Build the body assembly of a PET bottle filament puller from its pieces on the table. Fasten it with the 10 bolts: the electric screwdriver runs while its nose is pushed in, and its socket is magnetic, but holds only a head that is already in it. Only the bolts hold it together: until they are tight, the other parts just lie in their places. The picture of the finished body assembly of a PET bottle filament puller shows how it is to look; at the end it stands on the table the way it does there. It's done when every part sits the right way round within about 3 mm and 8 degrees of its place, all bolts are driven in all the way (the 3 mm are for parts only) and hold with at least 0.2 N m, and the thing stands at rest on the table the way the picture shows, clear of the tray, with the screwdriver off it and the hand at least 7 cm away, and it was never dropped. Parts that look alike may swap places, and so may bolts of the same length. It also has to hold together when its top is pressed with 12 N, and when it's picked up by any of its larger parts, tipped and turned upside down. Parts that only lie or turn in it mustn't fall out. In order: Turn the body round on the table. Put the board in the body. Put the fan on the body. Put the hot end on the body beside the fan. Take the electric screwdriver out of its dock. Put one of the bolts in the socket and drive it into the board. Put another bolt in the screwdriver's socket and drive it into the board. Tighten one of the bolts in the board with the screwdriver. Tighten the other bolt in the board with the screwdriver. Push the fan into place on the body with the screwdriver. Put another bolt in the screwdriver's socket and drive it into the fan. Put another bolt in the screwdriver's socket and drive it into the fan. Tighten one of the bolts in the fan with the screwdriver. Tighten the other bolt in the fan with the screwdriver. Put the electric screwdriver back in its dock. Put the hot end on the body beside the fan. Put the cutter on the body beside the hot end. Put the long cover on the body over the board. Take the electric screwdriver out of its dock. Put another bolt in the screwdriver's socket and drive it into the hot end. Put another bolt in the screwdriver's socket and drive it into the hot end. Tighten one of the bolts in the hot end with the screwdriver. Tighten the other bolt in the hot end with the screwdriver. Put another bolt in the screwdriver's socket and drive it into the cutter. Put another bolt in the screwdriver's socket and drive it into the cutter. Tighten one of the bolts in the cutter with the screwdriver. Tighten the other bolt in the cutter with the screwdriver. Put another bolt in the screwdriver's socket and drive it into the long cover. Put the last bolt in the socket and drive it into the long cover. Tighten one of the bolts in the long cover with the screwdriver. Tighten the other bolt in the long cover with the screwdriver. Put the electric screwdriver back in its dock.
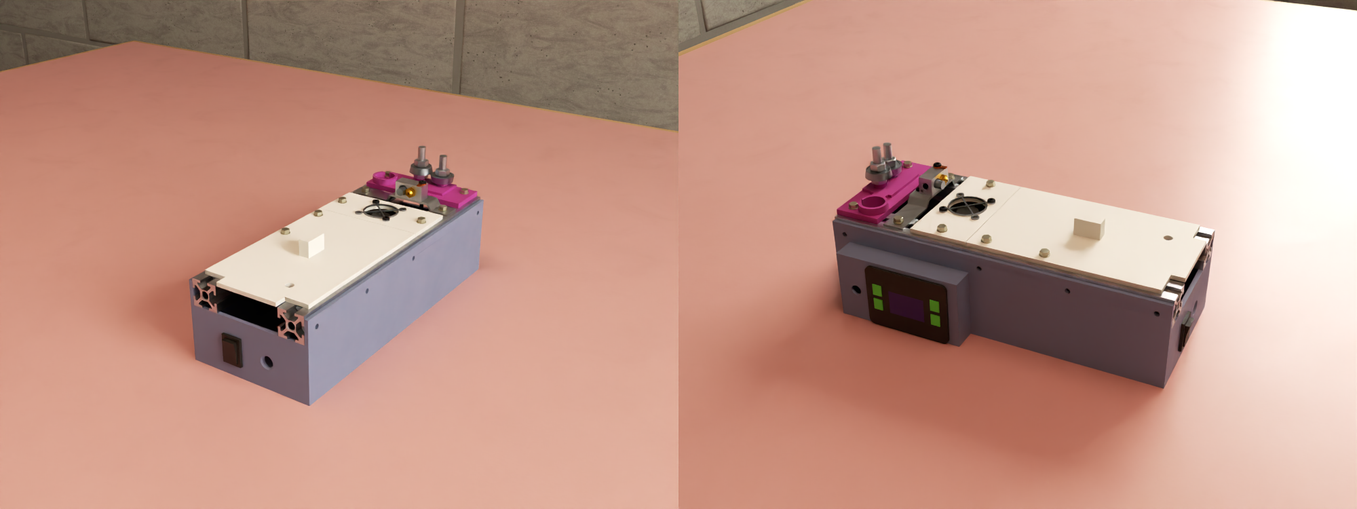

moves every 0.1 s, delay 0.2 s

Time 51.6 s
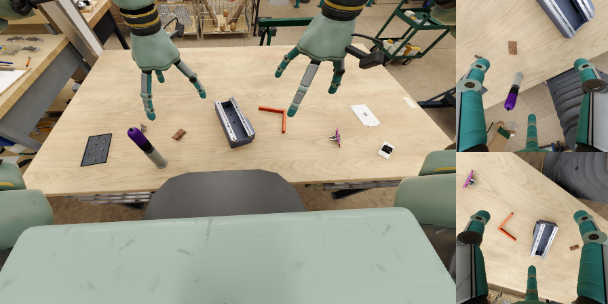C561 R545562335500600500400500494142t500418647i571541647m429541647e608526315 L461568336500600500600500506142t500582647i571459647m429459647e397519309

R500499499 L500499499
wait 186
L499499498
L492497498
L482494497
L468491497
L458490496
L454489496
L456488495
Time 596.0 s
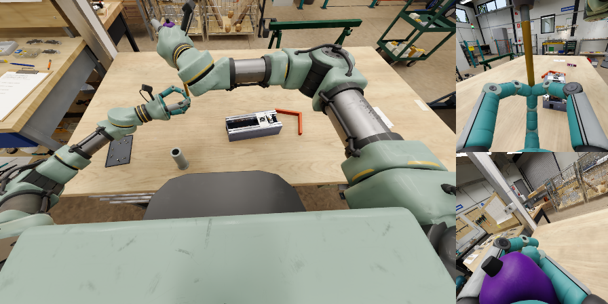C561 R455555376446502584538589523012t500503635i487492557m519487586e557555329 L467599360590498544539456419000t500507632i506495632m493496632e379596272

R502502499i528520463
R502502499i526520462 Lt500497497i496504496m506504496
Ri528520464 Li497504497m505503497
R501503499i528520463
Ri526520462
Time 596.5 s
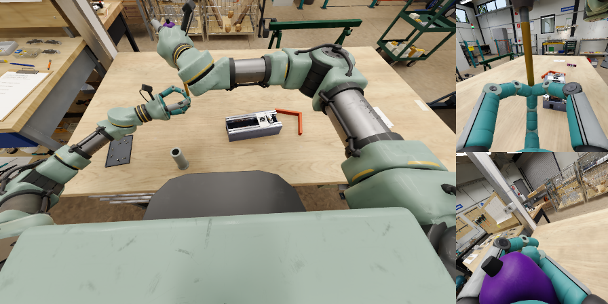C561 R455555376446502584539589523012t500503635i487492557m519487586e557555329 L467599360590498544539455419000t500507633i505495633m493496632e379596272

Ri528520464
Ri528520463 Lt500497498
Ri526520462
Ri528520464
Ri528520463e500516499
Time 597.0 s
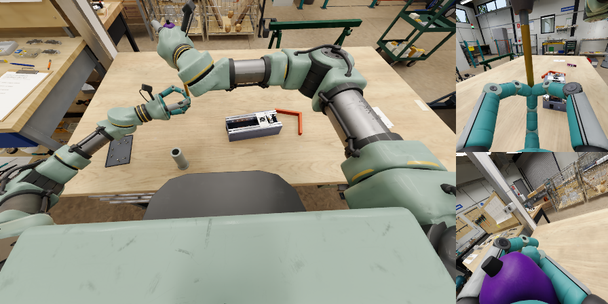C561 R455555376446502584539589522012t500503635i487492557m519487586e557556329 L467599360590498544539456419000t500507633i505495633m492495632e379596272

Ri526520462
Ri528521464 Li496504495m507503496
Rt500503498i528520463 Lt500497497i496505495m508504495
Ri526520462 Li495506494
Ri528520464 Lt500497498m509505494
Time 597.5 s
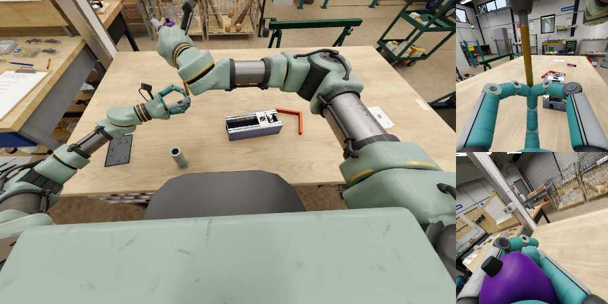C561 R455554376446502584539589523012t500503635i487492557m519487586e556558329 L467598360590498544539456419000t500507632i505494633m491496633e379596272

R502499498t500503499i528520463
R502496497i526520462 Lt500499500i497505496m507502496
R502493496i528520464 Lt500498499m507500496
R502491495t500504498i528520463 Li498506496
R502488496i527520462
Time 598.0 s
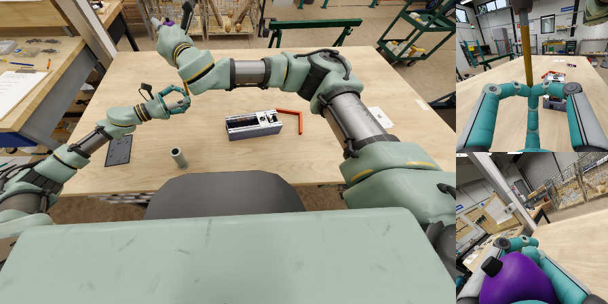C561 R455554376446501584538589523012t500503636i487492557m519487585e557558329 L467598360590498544539456419000t500507632i505494633m491497633e379596272

R501485496i528520464 Li497503497m506502497
R501482497 Li496503497
R501481497i526520462
R502485498i528520464 Lt500497497i496504496m506503496
Lt500496498i495504496m507503496
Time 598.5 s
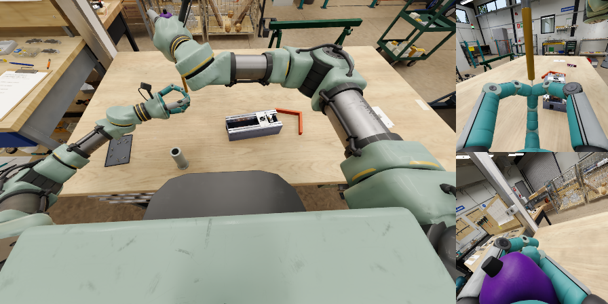C561 R455549375446500584538589524012t500504635i487492557m519487586e556556329 L467598360590498544539456419000t500507632i506495632m492497633e379596272

R501501499i526520462 L501498499t500495497i494504495m508503495
Ri528521464 Li494505495m508504495
L501498499i494504495m508504494
Rt500503499i526520462
Ri528521464
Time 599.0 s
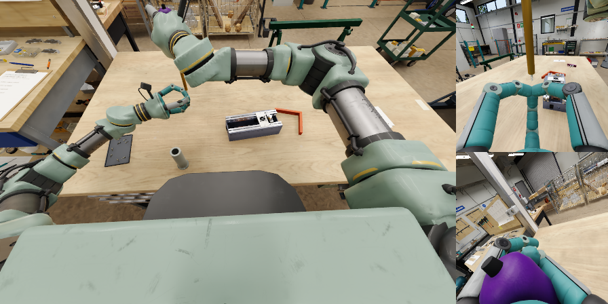C561 R455548375446500584538589524012t500504635i487492557m519487585e556554329 L467598360590498544539456419000t500506632i505497632m493497632e379596272

hold
Ri526520462
Ri528521464
Rt500503498
Ri526520462
R502497498i528521464
R503493497
R503490497i526520462
Ri528521464
R502495498
Ri526520462
Ri528521464
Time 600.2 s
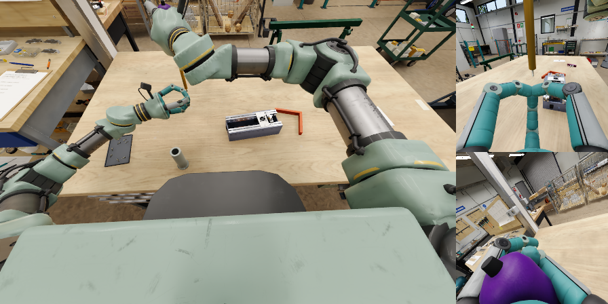C561 R455546374446500584538589524012t500503636i487492557m519487585e557553329 L467598360590498544539456419000t500506632i505497632m493497632e379596272

hold
Ri526520462
Ri528521464
hold
Ri526520462
Ri528521464
hold
Ri526520462
Ri528521464
hold
Ri526520462
Ri528521464
hold
Ri526520462
Ri528521464
hold
Ri526520462
Ri528521464
hold
Ri526520462
Ri528521464
hold
Ri526520462
Ri528521464
hold
Rt500502499i526520462
Ri528521464
hold
Ri526520462
Ri528521464
hold
Ri526520462
Rt500503498i528521464
hold
Ri526520462
Ri528521464
Rt500503499
Ri526520462
R503498498i528521464
R511497497
R521498497i526520462
R534500497i528521464
R542506496t500504498 L503500499500500501500m508504495
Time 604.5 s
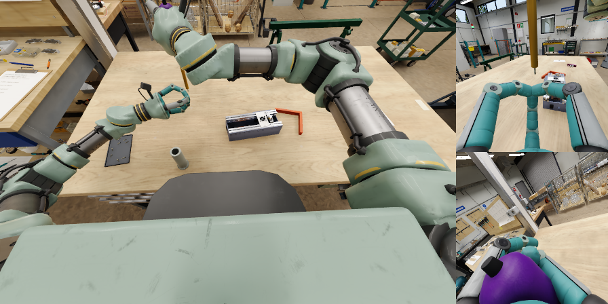C561 R459545374446500584538589524012t500503636i487492557m519487585e560553329 L467598360590498544539456419000t500506632i505497632m493497632e379596272

R545516496499500500500i526520462 L507505499501501505500t500498498i497502497m505502496
R545527496i528521464 L513511499502503511500t500503500i502499500m500499499e504496511
R544534496 L521519499503505517500t500505501i505498501m497497500
R543535496499500500500i526520462 L528527499504507522500t500505501
R543535496i528521464 L534532500505509526500i503498501
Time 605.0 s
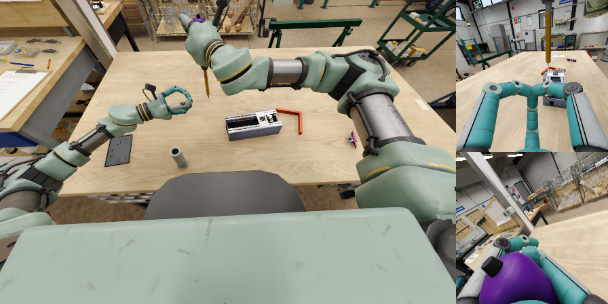C561 R476553373446501584538590524012t500503636i487492557m519487585e575557327 L469601360591504542540460418000t500508632i506496632m492496632e379595274

R542536496498500499500 L536535500505512528500
R542537496i526520462 L537536500504514528500
R539537495i528521464 L535535500504515526500
R535535495t500503498 L531531500503515523500
R529532495499500500500i526520462 L526526499502514519500
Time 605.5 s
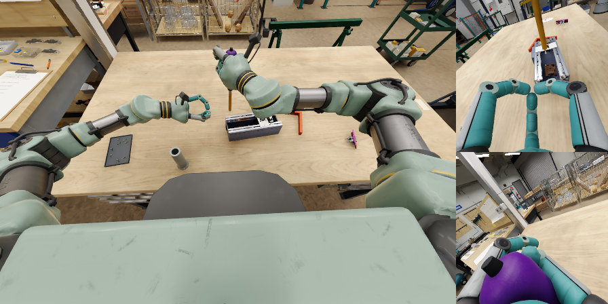C561 R496572371446502584538590522012t500503636i487492557m519487585e598570316 L486620360587541526535484408008t500512633i510494633m490494632e387583293

R518530496i528521464 L520519499501511514500
R508530496 L515513498501508510500
R501530497i526520462 L508506498
R499529498i528521464
R499524498
